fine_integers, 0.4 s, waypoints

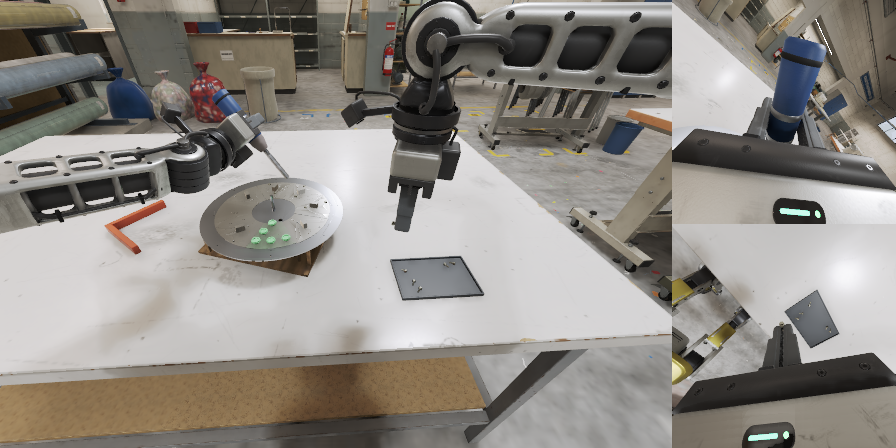R 416 -122 168, 0 0 -100, 93 -37 0, 2. L 699 129 215, 96 -28 -2, -22 -77 60, 34. Base. Head -4 38. Camera 126 -6 395, 78 -6 -62, -7 -100 0
41555,-12180,16819,-25956,-17617,-3,172,69851,12897,21501,18498,3304,16506,3359,0,0,0,-716,6650

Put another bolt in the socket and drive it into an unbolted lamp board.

41523,-12182,16805,-25967,-17619,-12,14,55742,6597,20662,16100,6584,12509,0,1,1,0,-719,6649
